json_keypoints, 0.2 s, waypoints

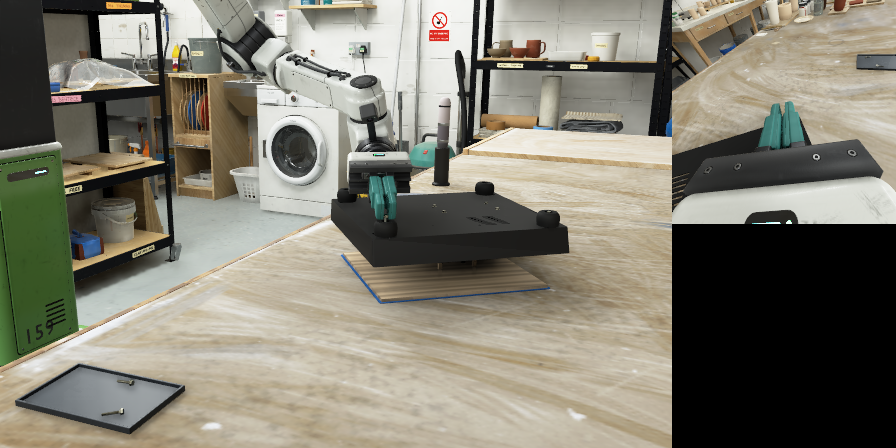R 720 28 143, 49 -80 -34, -86 -52 0, 6. Base. Camera 1117 -863 375, -46 85 -26, 88 47 0
{"arm": {"points": [661.0, 124.1, 183.9, 730.7, 34.6, 142.7, 708.4, 21.0, 142.6]}, "base": [0.0, 0.0, 0.000]}

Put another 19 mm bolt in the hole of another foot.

{"arm": {"points": [657.6, 129.7, 171.8, 726.1, 35.2, 142.1, 708.9, 24.9, 142.1]}}
